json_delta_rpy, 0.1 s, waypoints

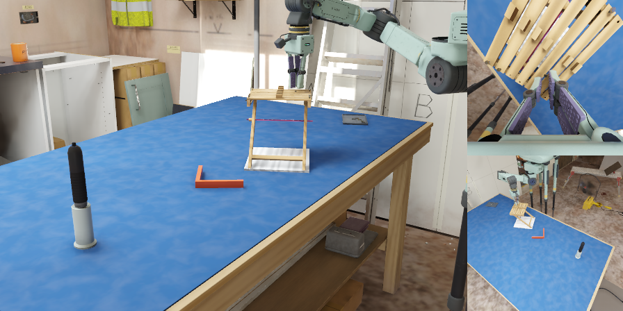R 649 136 235, 0 0 -100, 91 -42 0, 12. Base. Camera -122 1554 529, 56 -77 -32, -81 -58 -1

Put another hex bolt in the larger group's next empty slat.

{"arm": {"position": {"x": 4.1, "y": -2.4, "z": -0.7}, "rotation": {"roll": -0.1, "pitch": 0.3, "yaw": 29.6}}, "base": {"forward": -0.4, "left": 0.4, "turn_left": 0.0}}
